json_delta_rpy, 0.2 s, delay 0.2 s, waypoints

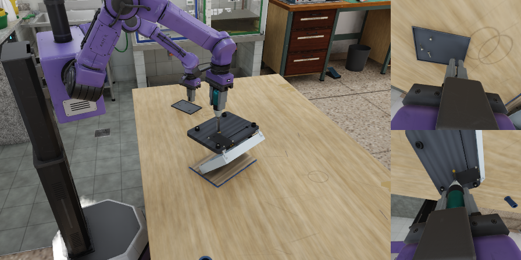R 492 -355 299, -5 0 -100, 17 -98 -1, 35. L 607 128 69, 0 0 -100, 39 -92 0, 7. Base. Camera 7 -1210 827, 35 76 -55, 90 -43 -1

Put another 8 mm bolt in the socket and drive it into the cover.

{"right": {"position": {"x": 0.0, "y": 0.0, "z": 12.0}, "rotation": {"roll": -0.4, "pitch": -0.2, "yaw": -0.2}, "grip": 0.01}, "left": {"position": {"x": -0.1, "y": -0.2, "z": 0.0}, "rotation": {"roll": 0.0, "pitch": 0.5, "yaw": 0.6}, "grip": 0.09}, "base": {"forward": 0.2, "left": 0.0, "turn_left": 0.0}}
